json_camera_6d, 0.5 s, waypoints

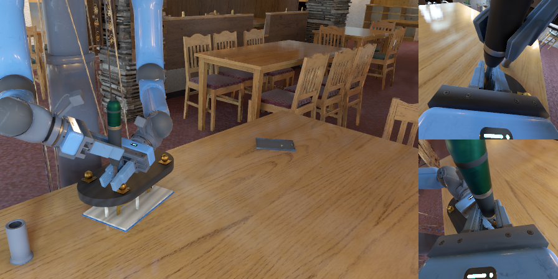R -216 22 863, 74 30 60, 46 43 -78, 30. L -230 98 884, -42 62 -66, -91 -26 33, 20. Base. Camera 573, 3 -92 -38
{"right": {"position": [-0.216, 0.022, 0.863], "rotation": [0.488, -0.854, -0.178, 0.461, 0.426, -0.778], "gripper": 0.030}, "left": {"position": [-0.230, 0.098, 0.884], "rotation": [-0.036, -0.737, -0.675, -0.908, -0.258, 0.330], "gripper": 0.020}, "base": [0.000, 0.000, 0.000]}

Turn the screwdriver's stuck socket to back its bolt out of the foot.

{"right": {"position": [-0.216, 0.021, 0.864], "rotation": [0.482, -0.857, -0.183, 0.462, 0.426, -0.778], "gripper": 0.020}, "left": {"position": [-0.231, 0.099, 0.883], "rotation": [-0.035, -0.738, -0.674, -0.908, -0.258, 0.330], "gripper": 0.020}, "base": [0.000, 0.000, 0.000]}
